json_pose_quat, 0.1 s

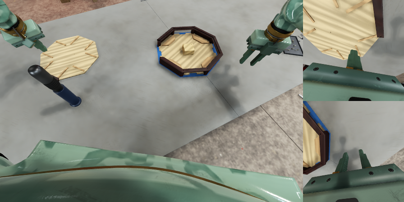R 601 -343 84, 0 2 -100, -10 -99 -2, 34. L 559 556 80, 26 13 -96, -60 80 -6, 0. Base. Camera 170 8 492, 43 6 -90, 14 -99 0
{"right": {"position": [0.601, -0.343, 0.084], "rotation": [0.011, -0.999, 0.051, 0.000], "gripper": 0.034}, "left": {"position": [0.559, 0.556, 0.080], "rotation": [0.144, -0.319, 0.937, 0.018], "gripper": 0.000}, "base": [0.000, 0.000, 0.000]}

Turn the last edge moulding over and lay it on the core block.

{"left": {"position": [0.540, 0.601, 0.063], "rotation": [0.161, -0.275, 0.947, 0.030]}}
